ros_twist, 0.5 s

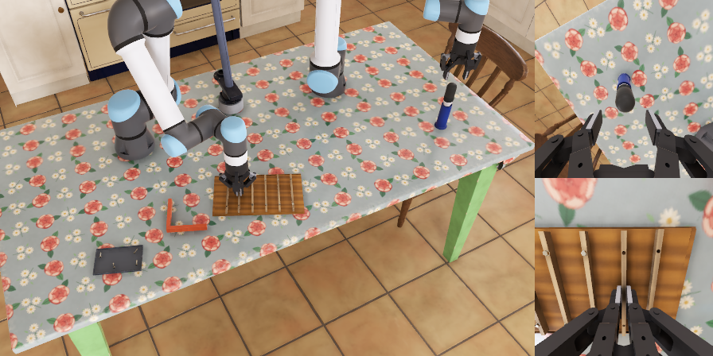R 463 -161 797, 1 0 -100, -40 -92 0, 5. L 469 694 1005, 0 1 -100, -40 -92 -1, 61. Camera 1603 -565 2151, -62 28 -73, 42 91 -1

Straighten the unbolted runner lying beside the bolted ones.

right_twist: {linear: {x: 0.001, y: 0.000, z: -0.007}, angular: {x: 0.00, y: 0.00, z: 0.00}}
right_gripper: {position: 0.000}
left_twist: {linear: {x: 0.000, y: 0.000, z: 0.000}, angular: {x: 0.00, y: 0.00, z: 0.00}}
left_gripper: {position: 0.061}
